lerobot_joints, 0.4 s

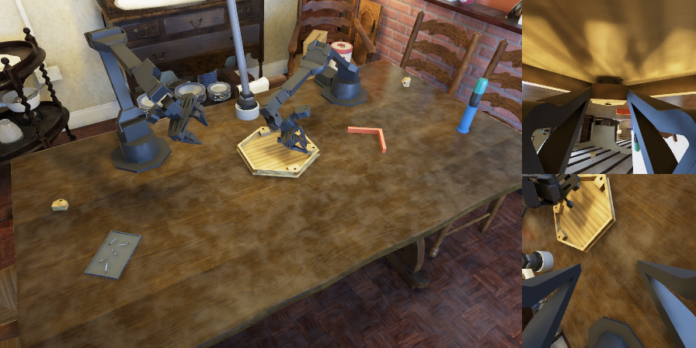R joints 12 -18 120 33 74 -42, 308 -308 954, -2 53 -85, 70 -59 -39, 66. L joints 68 54 51 -37 101 125, 354 62 798, 40 58 -71, -83 56 0, 39. Camera 1238 -594 1619, -66 35 -66, 47 88 0
{"right_j1.pos": 11.9, "right_j2.pos": -17.7, "right_j3.pos": 120.4, "right_j4.pos": 33.2, "right_j5.pos": 74.2, "right_j6.pos": -41.5, "right_grip.pos": 100, "left_j1.pos": 68.0, "left_j2.pos": 53.6, "left_j3.pos": 50.8, "left_j4.pos": -36.7, "left_j5.pos": 101.5, "left_j6.pos": 124.8, "left_grip.pos": 59}

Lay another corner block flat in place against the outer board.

{"right_j1.pos": 11.9, "right_j2.pos": -17.7, "right_j3.pos": 120.4, "right_j4.pos": 33.2, "right_j5.pos": 74.2, "right_j6.pos": -41.5, "right_grip.pos": 100, "left_j1.pos": 67.8, "left_j2.pos": 53.7, "left_j3.pos": 52.1, "left_j4.pos": -36.7, "left_j5.pos": 100.1, "left_j6.pos": 125.6, "left_grip.pos": 44}
